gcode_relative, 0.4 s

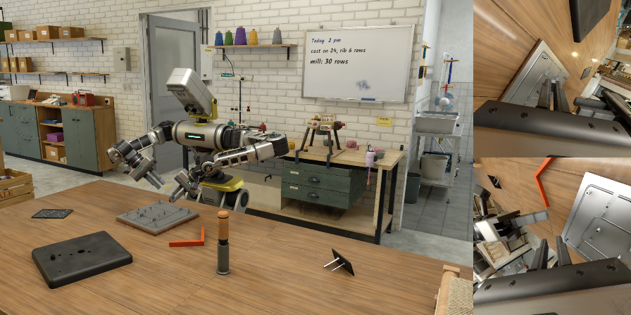R 425 49 183, -30 64 -71, 30 -64 -71, 17. L 437 125 138, 29 -64 -71, 29 -65 71, 7. Base. Camera 1572 1087 666, -84 -49 -24, -50 86 0

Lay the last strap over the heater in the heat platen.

T1 G91 G1 X4.0 Y-13.7 Z9.8 A-1.5 B1.0 C-2.9 S17.1
T2 G91 G1 X-6.0 Y-6.6 Z-3.5 A-0.3 B2.4 C6.2 S0.0
